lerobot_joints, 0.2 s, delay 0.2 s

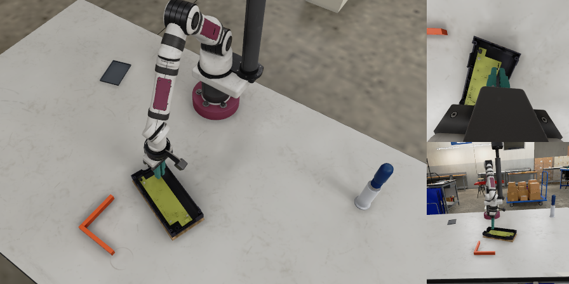R joints -10 36 111 -21 40 104, 372 43 57, 0 -10 -99, -99 10 -1, 6. Camera 766 509 1086, -47 -32 -83, -56 83 0
{"j1.pos": -10.4, "j2.pos": 35.7, "j3.pos": 110.8, "j4.pos": -20.6, "j5.pos": 40.5, "j6.pos": 104.1, "grip.pos": 8}

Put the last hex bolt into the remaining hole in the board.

{"j1.pos": 4.0, "j2.pos": 31.8, "j3.pos": 115.9, "j4.pos": 20.7, "j5.pos": 35.4, "j6.pos": 60.9, "grip.pos": 0}
